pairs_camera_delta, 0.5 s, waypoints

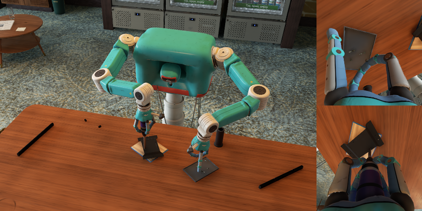R -65 115 1561, 0 81 58, -93 22 -31, 28, tips 0 -19 123, 20 0 122, 0 22 122, -20 0 122. L 177 240 1523, -18 77 62, -98 -9 -17, 0, tips 0 6 110, 85 0 117, 0 -6 111, -85 0 117. Base. Camera 1156, 1 -81 -58

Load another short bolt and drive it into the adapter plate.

R: position x=+0 y=-1 z=-1 grip=-15 thumb thumb_x=-1 thumb_y=+23 thumb_z=-14 index index_x=-36 index_y=+9 index_z=-29 middle middle_x=-3 middle_y=-41 middle_z=-34 ring ring_x=+39 ring_y=+9 ring_z=-33 | L: position x=-10 y=-27 z=+20 rotation rx=-5.6 ry=+19.0 rz=+26.7 grip=+1 thumb thumb_x=+0 thumb_y=-1 thumb_z=-1 index index_x=+4 index_y=+0 index_z=-3 middle middle_x=+0 middle_y=+2 middle_z=-2 ring ring_x=+0 ring_y=+0 ring_z=+0 | base forward=+0 left=+0 turn_left=+0.0
